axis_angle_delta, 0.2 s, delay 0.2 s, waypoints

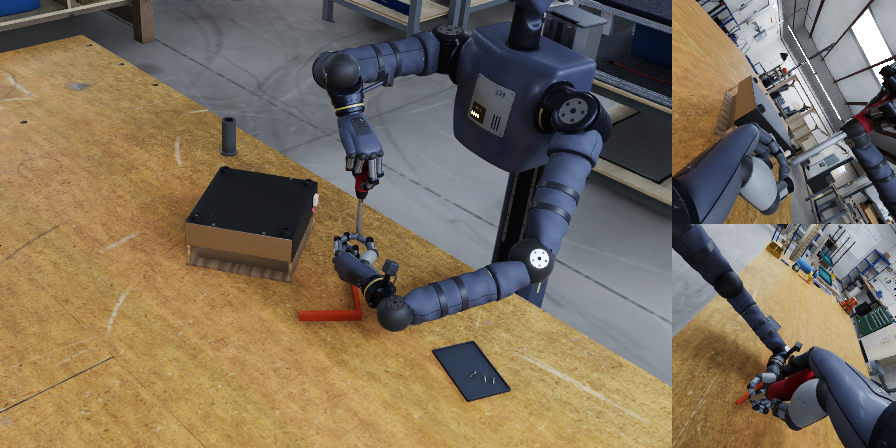R 542 82 275, 0 -8 -100, 6 99 -8, 22, tips 16 29 123, 23 66 125, 6 66 124, -10 43 56, -22 42 51. L 537 75 130, -67 -73 17, -74 68 0, 0, tips 18 -39 106, 19 -51 108, 7 -45 63, -11 -43 56, -22 -42 51. Base. Camera 1475 1273 1152, -49 -67 -55, -83 56 6

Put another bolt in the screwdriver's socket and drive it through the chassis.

right position: -0.1 -0.1 -0.4; rotation: 0.00 0.00 -1.00 9.2; gripper: 0.8; thumb: 0.1 1.9 -0.6; index: -0.1 -0.8 -0.2; middle: 0.0 -0.6 -0.2; ring: -0.1 0.0 0.0; little: 0.0 0.0 0.0
left position: 0.0 0.0 0.0; rotation: 0.36 -0.75 -0.55 0.6; thumb: 0.3 -2.0 -1.3; index: 0.5 1.8 -1.5; middle: 0.0 0.0 0.0; ring: 0.0 0.0 0.0; little: 0.0 0.0 0.0
base: 0.0 0.0 0.0
